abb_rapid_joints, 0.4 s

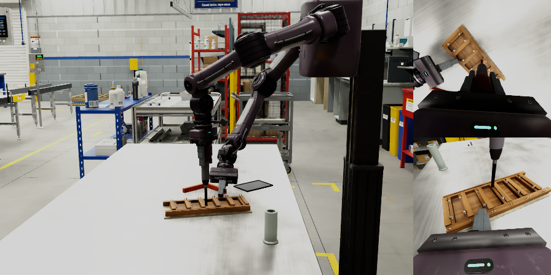R joints 41 8 -114 38 8 33 -130, 437 73 800, 8 85 -51, 100 -9 1, 0. L joints 72 32 -100 78 -72 -9 -74, 485 179 955, -6 3 -100, 50 87 0, 34. Torso joints 928. Base. Camera 343 1708 1336, 9 -98 -19, -100 -9 -1
T_ROB_R: MoveAbsJ [41.2,8.3,-113.7,37.9,7.8,33.5,-130.2], vmax, fine, tool0;
T_ROB_R: g_MoveTo 0.0;
T_ROB_L: MoveAbsJ [72.5,31.8,-99.9,77.9,-71.9,-9.4,-73.9], vmax, fine, tool0;
T_ROB_L: g_MoveTo 34.2;
Set_torso [928.1];
Set_base [0.0,0.0,0.0];

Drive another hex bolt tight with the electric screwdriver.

T_ROB_R: MoveAbsJ [41.1,8.0,-113.9,37.3,7.3,33.3,-130.1], vmax, fine, tool0;
T_ROB_R: g_MoveTo 0.2;
T_ROB_L: MoveAbsJ [71.9,31.7,-100.3,77.3,-70.9,-9.9,-74.4], vmax, fine, tool0;
T_ROB_L: g_MoveTo 0.0;
Set_torso [927.2];
Set_base [0.0,0.1,0.0];
